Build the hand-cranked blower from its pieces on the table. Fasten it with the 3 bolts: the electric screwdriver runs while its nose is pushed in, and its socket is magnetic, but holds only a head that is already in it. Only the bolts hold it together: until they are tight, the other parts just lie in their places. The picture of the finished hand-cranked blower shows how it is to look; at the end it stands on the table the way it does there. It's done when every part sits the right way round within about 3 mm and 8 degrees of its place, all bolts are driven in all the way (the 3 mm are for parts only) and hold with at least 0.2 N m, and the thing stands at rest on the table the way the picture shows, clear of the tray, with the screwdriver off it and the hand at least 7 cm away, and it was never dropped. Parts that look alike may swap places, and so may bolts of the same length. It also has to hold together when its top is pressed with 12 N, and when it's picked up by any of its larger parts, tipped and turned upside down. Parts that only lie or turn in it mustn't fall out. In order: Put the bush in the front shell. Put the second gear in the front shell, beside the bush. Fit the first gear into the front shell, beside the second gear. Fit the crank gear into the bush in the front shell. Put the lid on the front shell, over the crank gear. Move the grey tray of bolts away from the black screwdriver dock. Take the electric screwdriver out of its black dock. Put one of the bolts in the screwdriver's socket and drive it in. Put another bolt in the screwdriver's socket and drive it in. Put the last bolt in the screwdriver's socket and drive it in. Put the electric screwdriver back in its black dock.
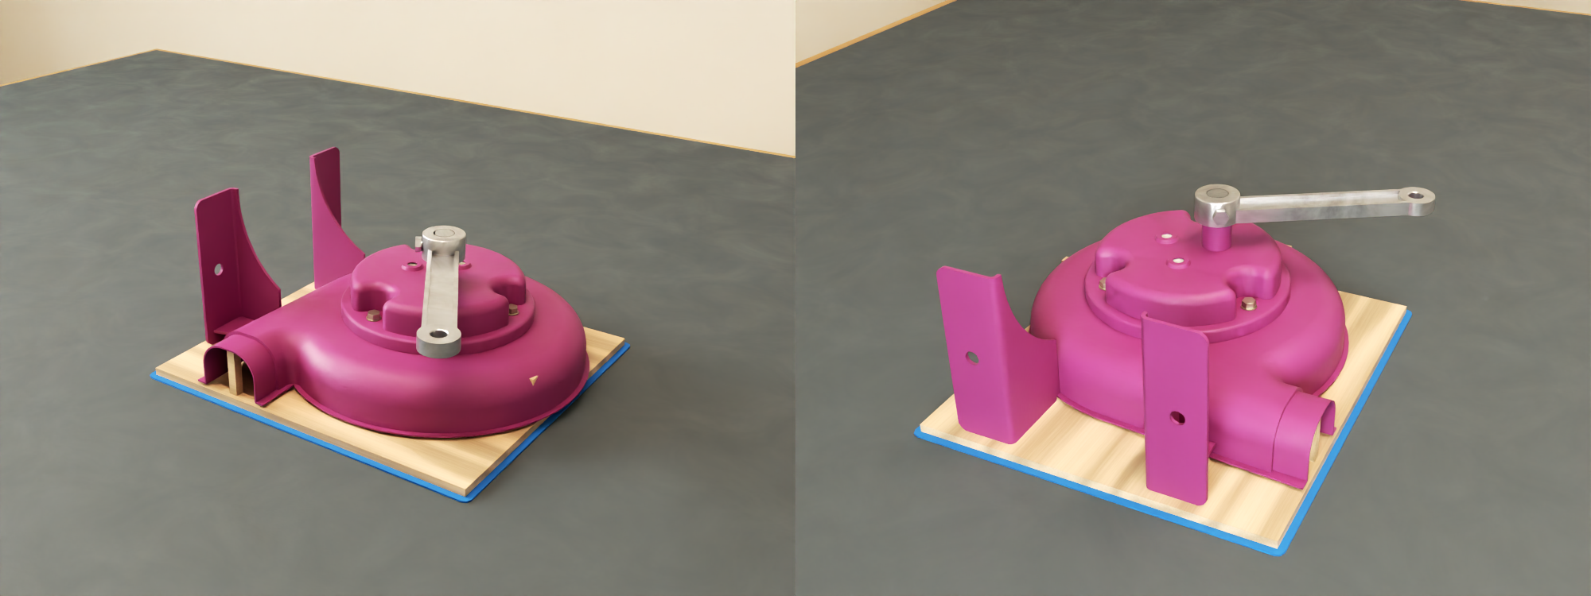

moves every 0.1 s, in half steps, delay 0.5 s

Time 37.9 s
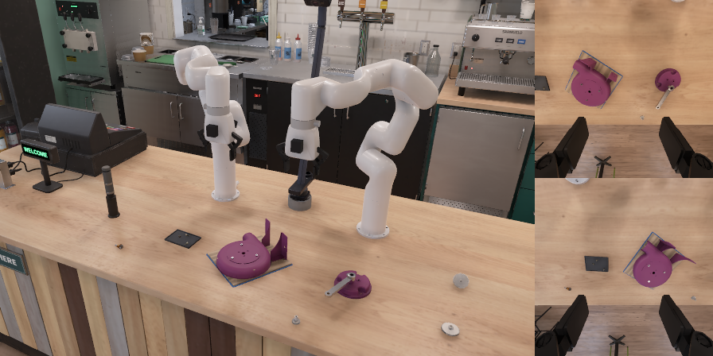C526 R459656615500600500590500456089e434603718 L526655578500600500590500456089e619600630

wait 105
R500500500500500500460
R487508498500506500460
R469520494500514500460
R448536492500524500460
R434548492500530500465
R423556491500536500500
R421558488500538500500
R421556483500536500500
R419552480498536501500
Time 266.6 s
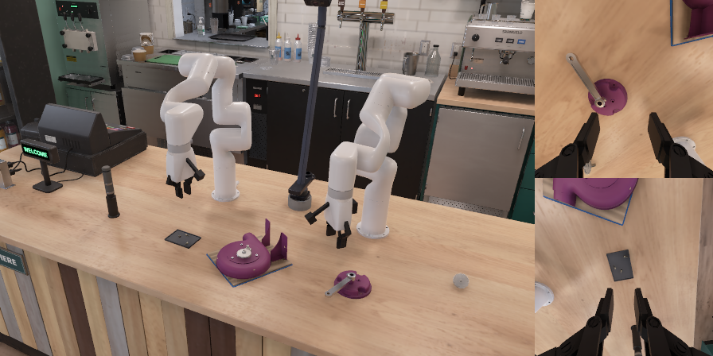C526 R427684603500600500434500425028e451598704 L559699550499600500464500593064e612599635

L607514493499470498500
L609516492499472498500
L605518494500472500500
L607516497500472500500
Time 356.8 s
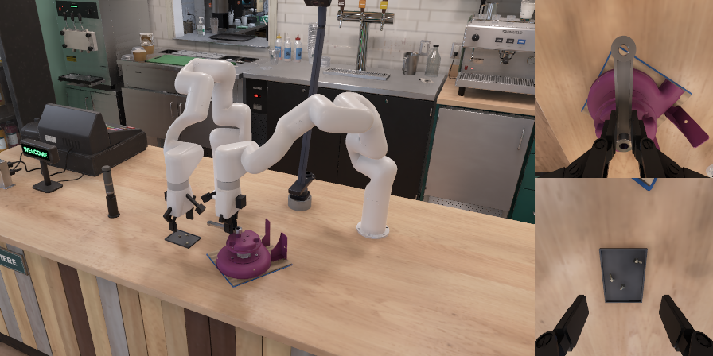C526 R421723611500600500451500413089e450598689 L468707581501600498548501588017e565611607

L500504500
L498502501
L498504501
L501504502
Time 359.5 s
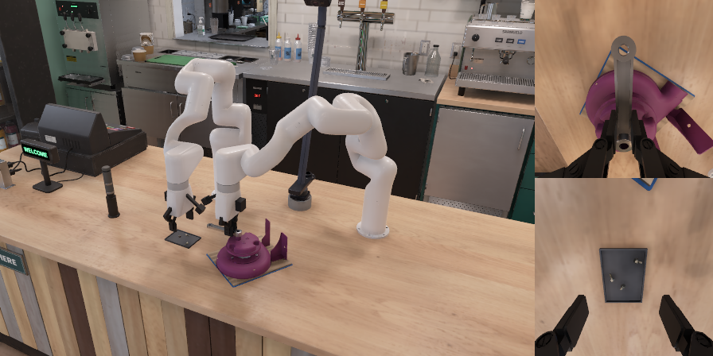C526 R421723611500600500451500413089e450598689 L468709580501600498548501588017e564612607

L499510498
L498510501
L499510503
L501510502
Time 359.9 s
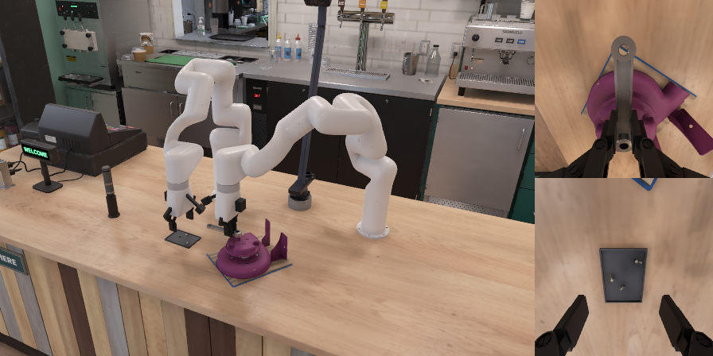C526 R421723611500600500451500413089e450598689 L468710580501600498548502588017e564612606

L500508500
L499508498
L499508498
L500504500
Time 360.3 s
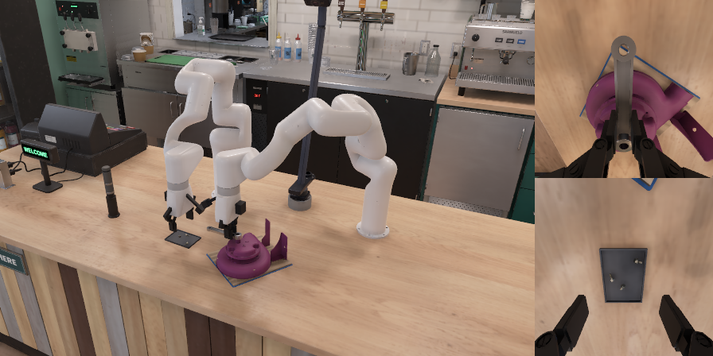C526 R421723611500600500451500413089e450598689 L468712580501600498548502588017e563612606

hold
hold
hold
hold
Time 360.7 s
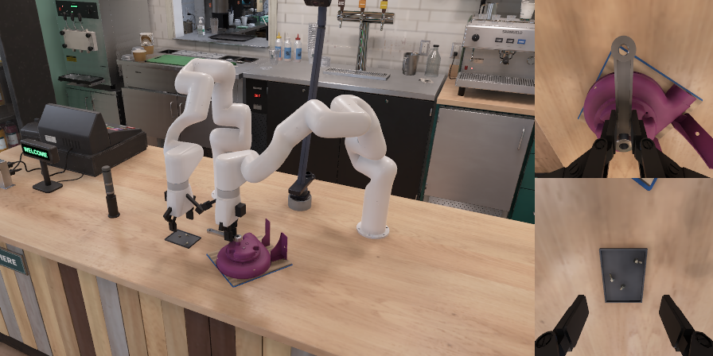C526 R421723611500600500451500413089e450598689 L468715580501600498548502588017e563613606

hold
hold
hold
hold
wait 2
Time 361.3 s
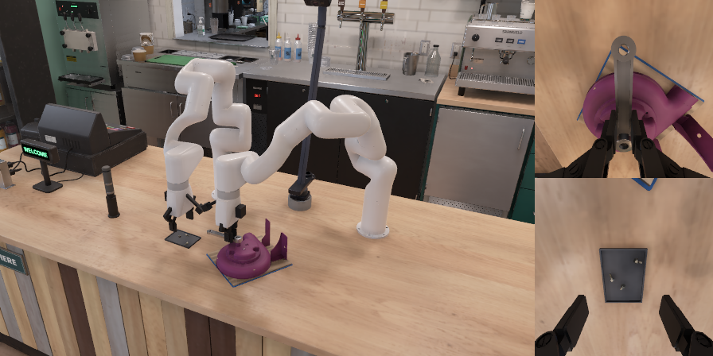C526 R421723611500600500451500413089e450598689 L468715580501600498548502588017e563613606

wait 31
L501498497
L501500497504500503500
hold
L502500499
L500498500
L500498500
hold
hold
hold
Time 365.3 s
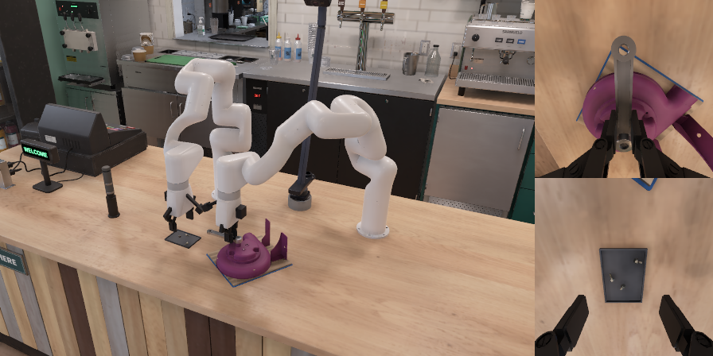C526 R421723611500600500451500413089e450598689 L468715580500600499548501588017e563613605

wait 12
L500498500499500498500
L500500500501500497500
L500500500501500497500
L500502500
hold
hold
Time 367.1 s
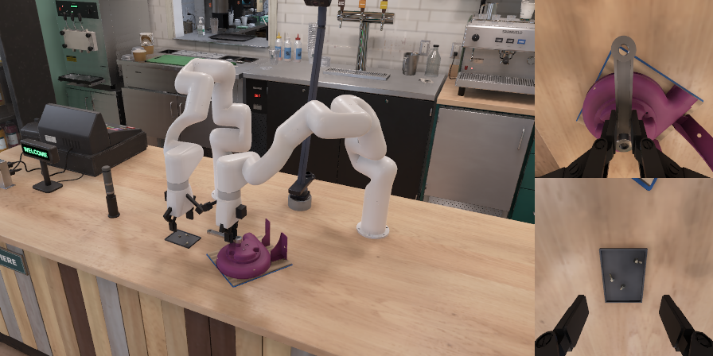C526 R421723611500600500451500413089e450598689 L468715580500600499548501588017e563613605

hold
L500500500
hold
hold
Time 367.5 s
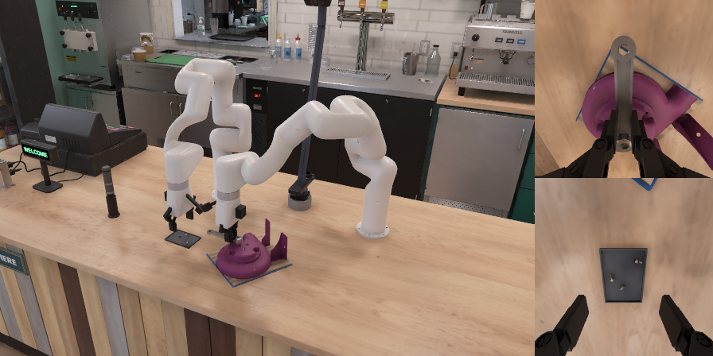C526 R421723611500600500451500413089e450598689 L468716580501600500548500588017e562613605

L500500500
L500500500
hold
L500500500
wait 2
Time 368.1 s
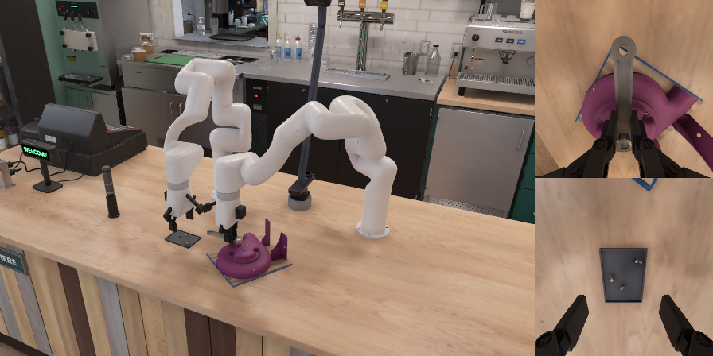C526 R421723611500600500451500413089e450598689 L468716580501600499548500588017e562614605

hold
hold
hold
Le502502492
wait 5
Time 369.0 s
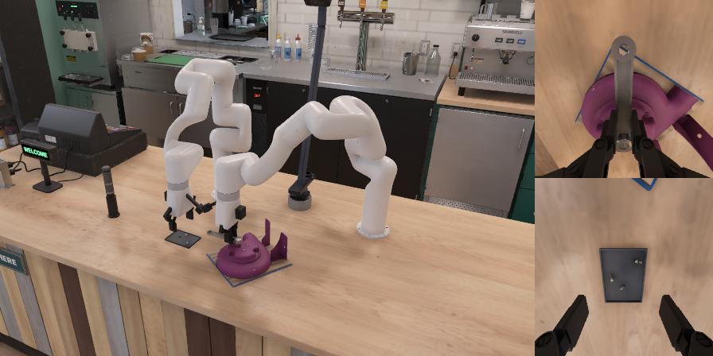C526 R421723611500600500451500413089e450598689 L468716580501600499548500588017e563614604

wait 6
L501498502498500501500
L501498502496500502500
L501496502496500502500
L501496502
L501496502498500501500
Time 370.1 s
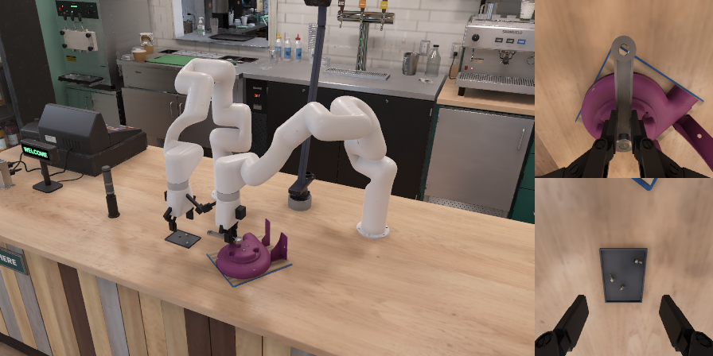C526 R421723611500600500451500413089e450598689 L468716580501600500548500588017e563614604

hold
hold
hold
hold
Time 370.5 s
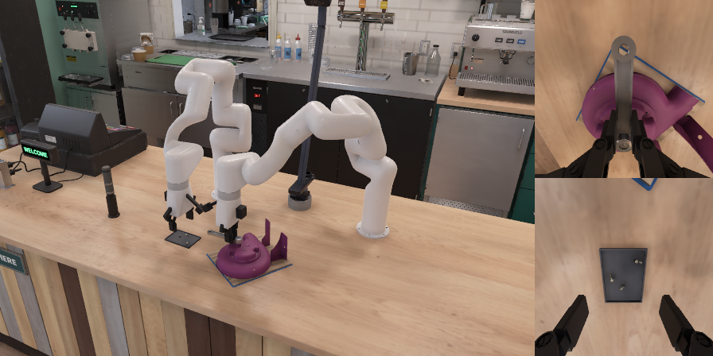C526 R421723611500600500451500413089e450598689 L468716580500600498548502588017e563613605

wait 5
L500500500
hold
hold
L500500500
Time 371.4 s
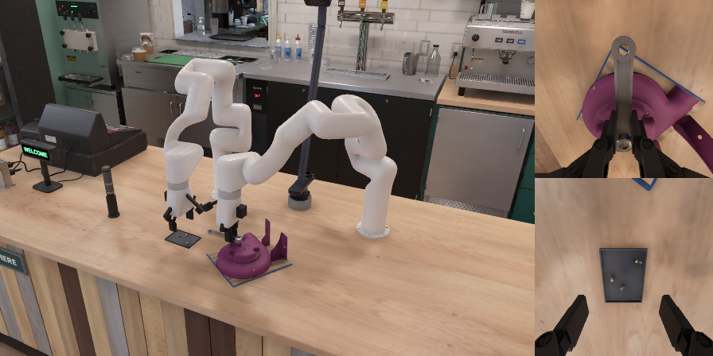C526 R421723611500600500451500413089e450598689 L468716580500600497548503588017e564613605

L500502500
hold
L500502500
hold
L500502500503500501500
hold
L500500500
L500500500503500501500
L501500497504500500500
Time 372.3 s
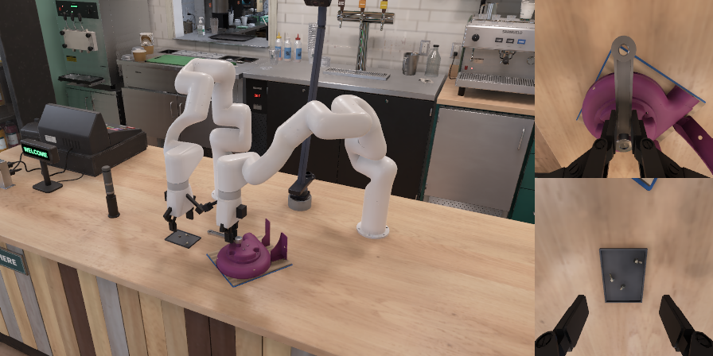C526 R421723611500600500451500413089e450598689 L468716580500600497548503588017e563613605

hold
hold
L500498500
hold
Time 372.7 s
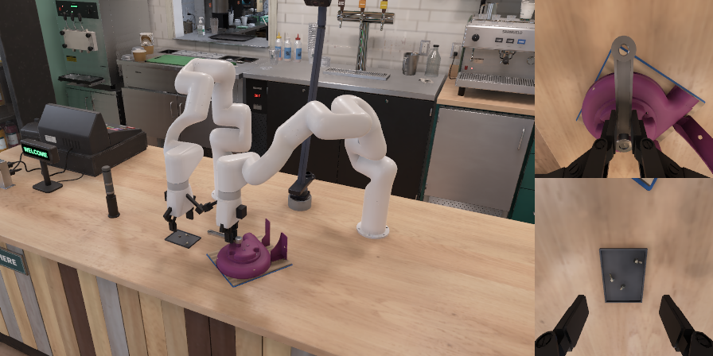C526 R421723611500600500451500413089e450598689 L468716580500600498548502588017e563613604

hold
hold
L500500500
hold
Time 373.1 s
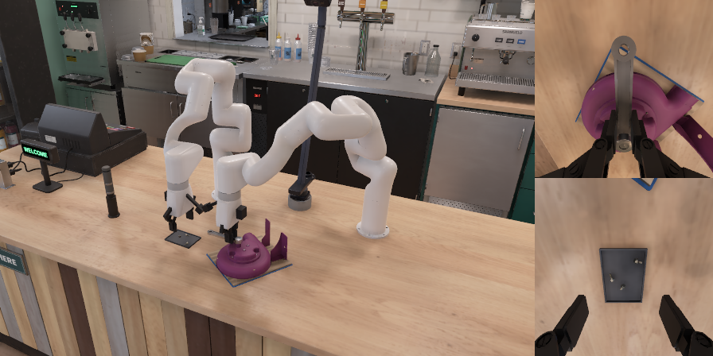C526 R421723611500600500451500413089e450598689 L468716580500600500548500588017e563613604

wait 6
Le503502489
hold
hold
hold
hold
hold
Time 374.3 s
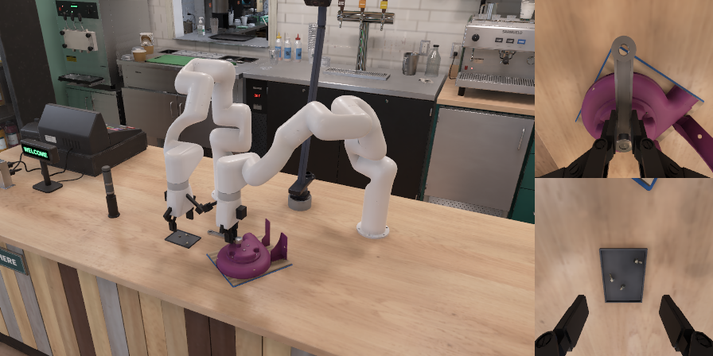C526 R421723611500600500451500413089e450598689 L468716580500600499548501588017e564613603

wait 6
L500500500502500499500
hold
L499500498504500498500
L499498498504500498500
hold
L502500499502500499500
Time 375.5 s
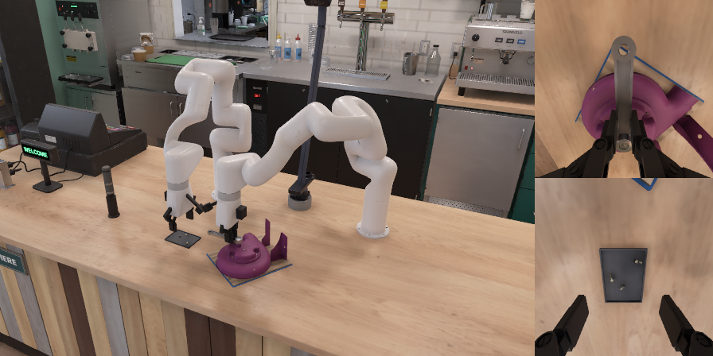C526 R421723611500600500451500413089e450598689 L468716580500600500548500588017e564614603

hold
hold
L500500500500500500500
hold
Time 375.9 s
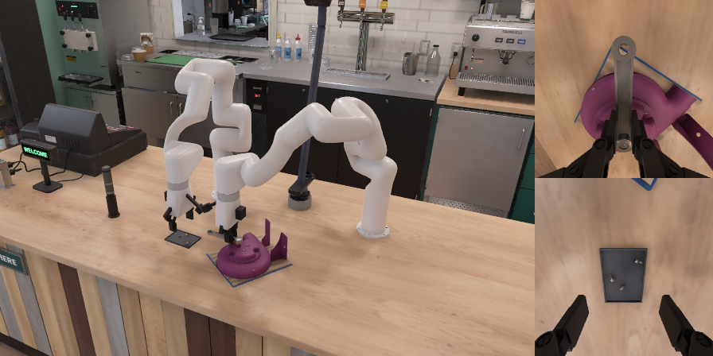C526 R421723611500600500451500413089e450598689 L468716580501600502548498588017e563614602

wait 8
L502498499
hold
hold
hold
hold
L500500500
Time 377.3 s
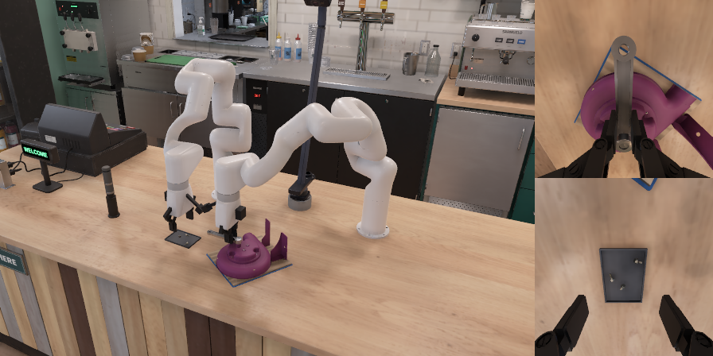C526 R421723611500600500451500413089e450598689 L468716580501600502548498588017e563614602

L501500502498500501500
hold
L503500501498500501500
L501500502498500501500
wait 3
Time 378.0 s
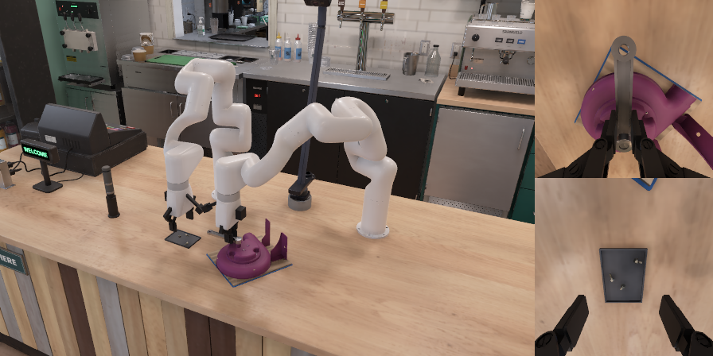C526 R421723611500600500451500413089e450598689 L468716580500600501548499588017e564614602

hold
hold
hold
hold
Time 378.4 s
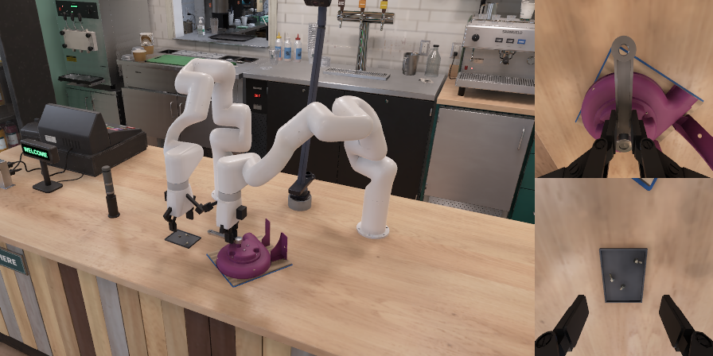C526 R421723611500600500451500413089e450598689 L468716580500600500549500587017e564613602

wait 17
L502500499500500500505
hold
L502502499500500500509
hold
L500500500500498500515
hold
L498500501500500500500
L498500501500502500491
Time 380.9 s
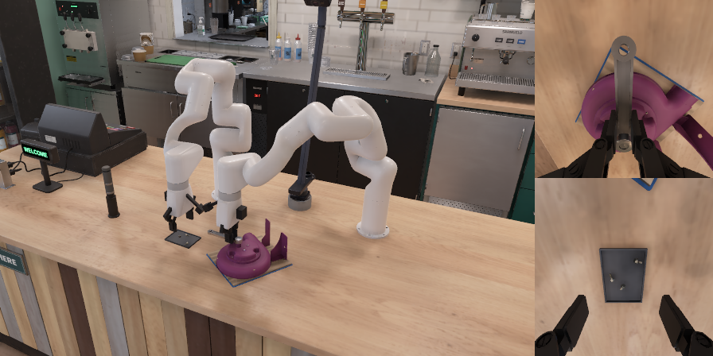C526 R421723611500600500451500413089e450598689 L469716580499600500549500587018e564613603

L500500500
hold
hold
hold
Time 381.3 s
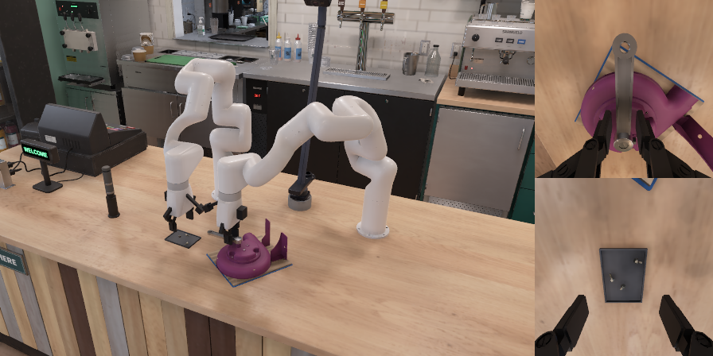C526 R421723611500600500451500413089e450598689 L469716580499600500548500588033e564613603

L500500500500500500517
hold
hold
hold
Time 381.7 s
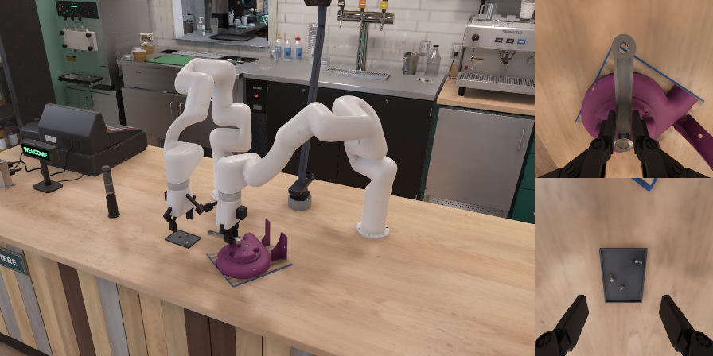C526 R421723611500600500451500413089e450598689 L469716580500600500549500587023e564613603

hold
hold
hold
hold
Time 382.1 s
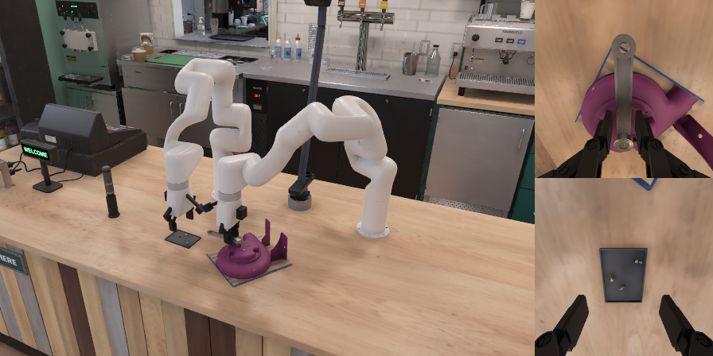C526 R421723611500600500451500413089e450598689 L469716580500600500549500587040e564613603

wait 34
L500494500
L500478500
L502464499
L514468492
L534482482
L554492469
L564494463
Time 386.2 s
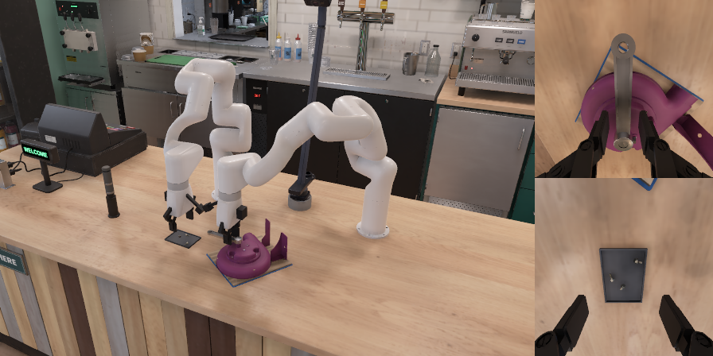C526 R421723611500600500451500413089e450598689 L469714580500600500549500587040e565613603

L570502465
L566504467
L553504472
L535500481
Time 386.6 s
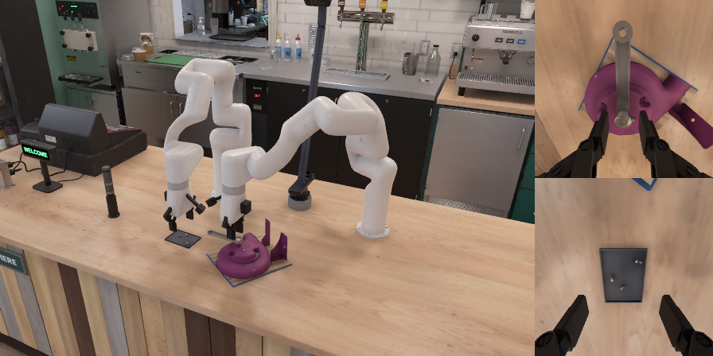C526 R421723611500600500451500413089e450598689 L475709576499600500549501587040e570609605

L519500492
L505500497
hold
hold
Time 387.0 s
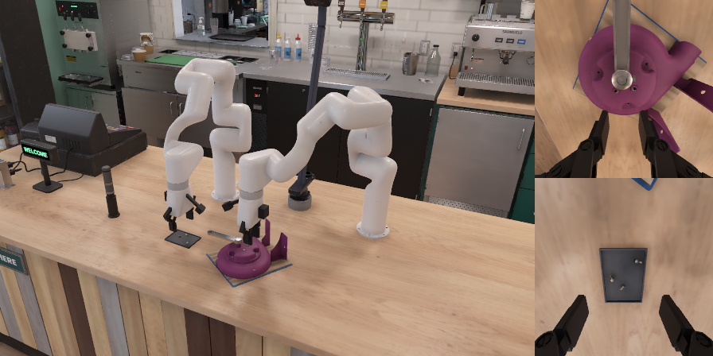C526 R421723611500600500451500413089e450598689 L489710569499600500549501587040e578605607

hold
hold
hold
hold
hold
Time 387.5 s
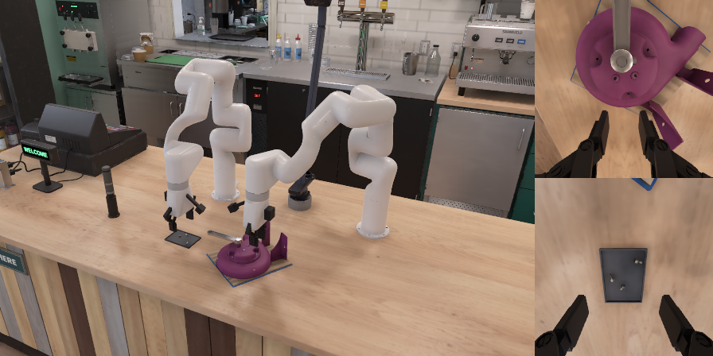C526 R421723611500600500451500413089e450598689 L491710568500600500549500587040e579604608

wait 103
L489500506
L473500517
L456498528499500498500
L445498534
L441500534
L436500534
L439500530
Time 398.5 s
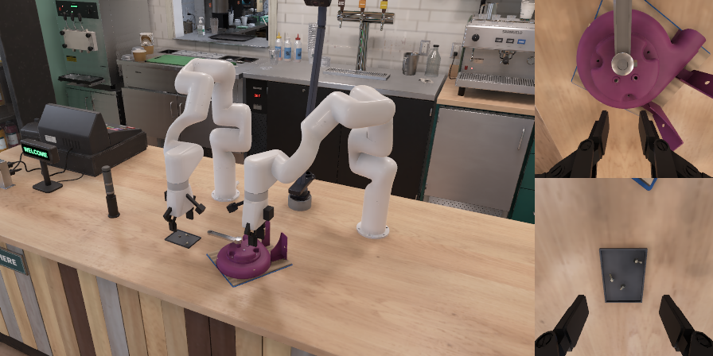C526 R421723611500600500451500413089e450598689 L488710570500600500549500587040e578605607

L448506526499500498500
L467514515
L486520508
L496524500
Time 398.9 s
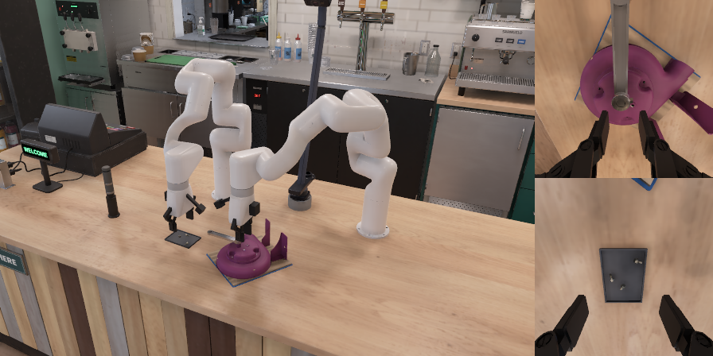C526 R421723611500600500451500413089e450598689 L476709577500600500548500588040e571609605

L500528500
L501520497
L502510499
hold
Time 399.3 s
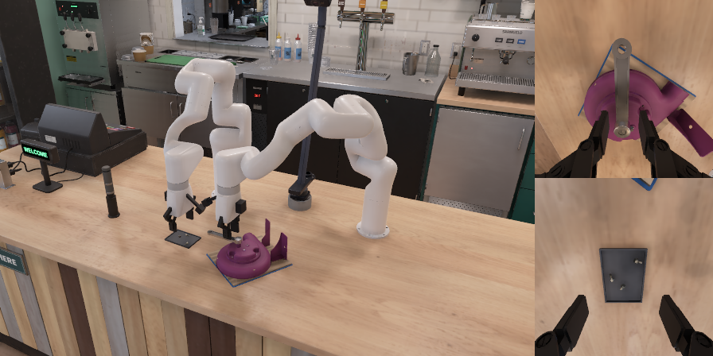C526 R421723611500600500451500413089e450598689 L468712580501600499548500588040e564613603

L500500500
hold
hold
hold
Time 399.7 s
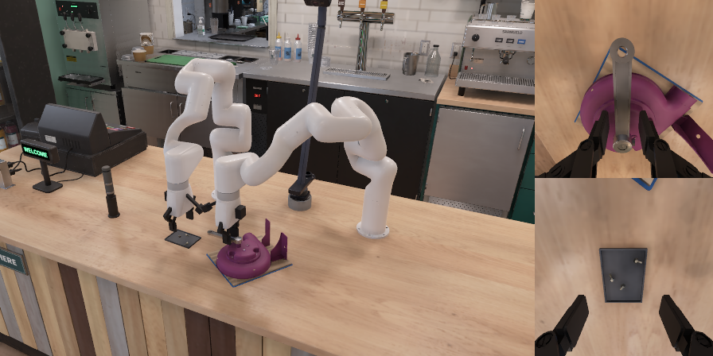C526 R421723611500600500451500413089e450598689 L468716580501600499548500588040e563614602

hold
hold
hold
hold
hold
L500500500500500500460
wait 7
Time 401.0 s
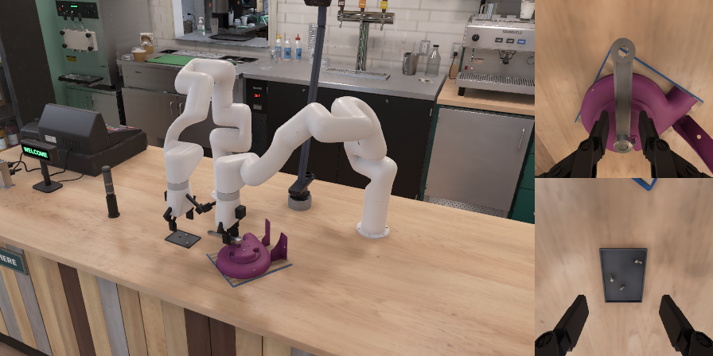C526 R421723611500600500451500413089e450598689 L468716580501600499548500588035e563614602

hold
hold
hold
hold
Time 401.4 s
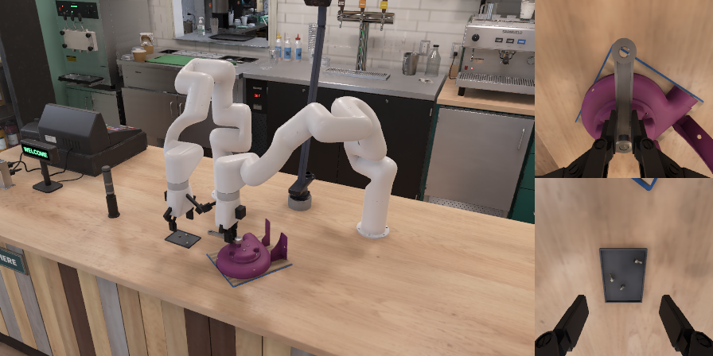C526 R421723611500600500451500413089e450598689 L468716580501600499548500587018e563614602

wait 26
L500498500503500501500
L497498499504500503500
L497498499505500502500
L497498499503500501500
hold
hold
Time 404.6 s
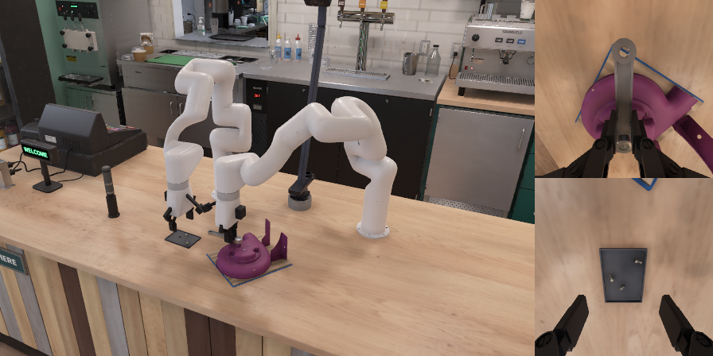C526 R421723611500600500451500413089e450598689 L468716580501600499549500587017e563614602

hold
hold
hold
hold
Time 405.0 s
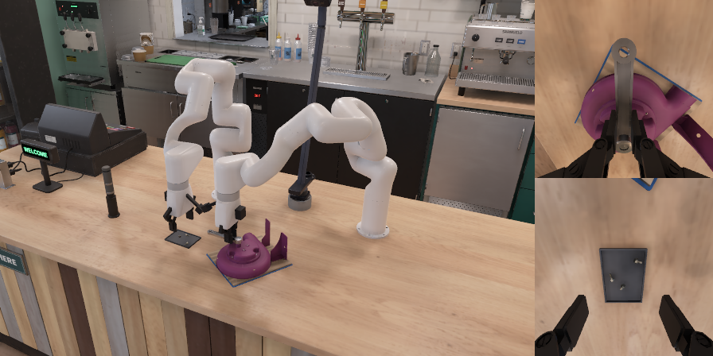C526 R421723611500600500451500413089e450598689 L468716580501600501549499587017e563614602

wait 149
L498498501
L500496500
L500496500501498502500
L500496500501498502500
hold
hold
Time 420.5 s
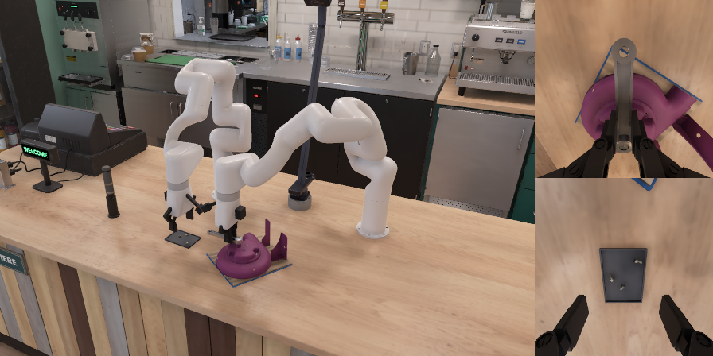C526 R421723611500600500451500413089e450598689 L468716580501600501549499587017e563614602

hold
hold
hold
hold
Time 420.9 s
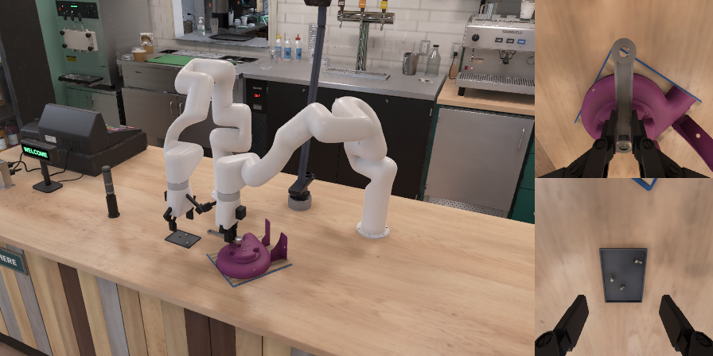C526 R421723611500600500451500413089e450598689 L468716580500600501548499588017e564614602

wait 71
L499498498
L498498496502500499500
hold
hold
L499496498
hold
hold
hold
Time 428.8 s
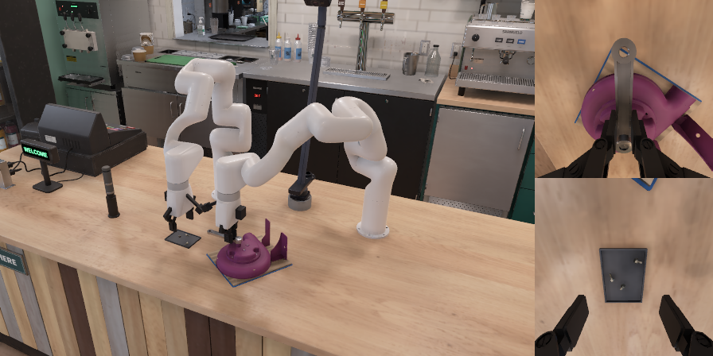C526 R421723611500600500451500413089e450598689 L468716580501600502548498588017e563614601

hold
L500498500
hold
hold
hold
